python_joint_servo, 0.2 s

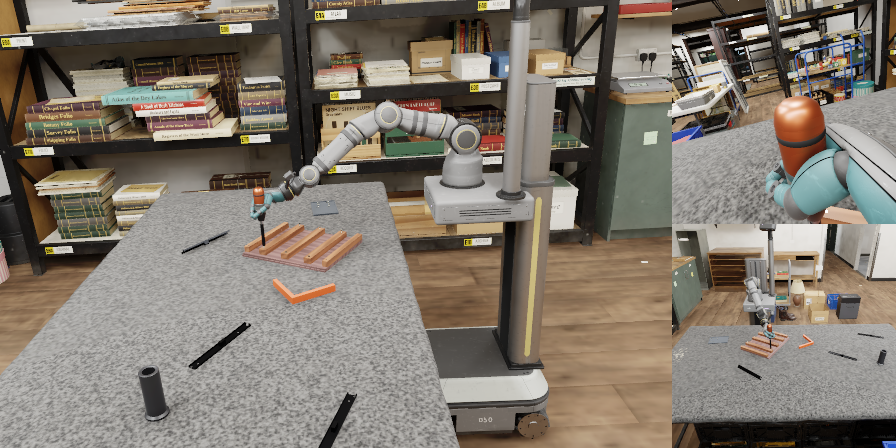R joints 0 66 23 64 8 -12 37, 737 209 150, 43 73 -54, 87 -49 2, 0, tips 14 31 101, 17 38 104, 3 35 101. Torso joints 553. Base. Camera 423 1842 743, 4 -93 -36, -100 -2 -6
arm.servo_j([-0.005, 1.155, 0.401, 1.109, 0.145, -0.213, 0.654])
arm.gripper.move(0.000)
arm.move_thumb(0.014, 0.031, 0.101)
arm.move_index(0.017, 0.038, 0.104)
arm.move_middle(0.003, 0.035, 0.101)
torso.move(0.553)
base.move(0.000, 0.000, 0.000)

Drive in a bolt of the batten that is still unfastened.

arm.servo_j([-0.002, 1.172, 0.410, 1.105, 0.135, -0.222, 0.654])
arm.move_thumb(0.017, 0.046, 0.096)
arm.move_index(0.016, 0.021, 0.094)
arm.move_middle(0.004, 0.034, 0.100)
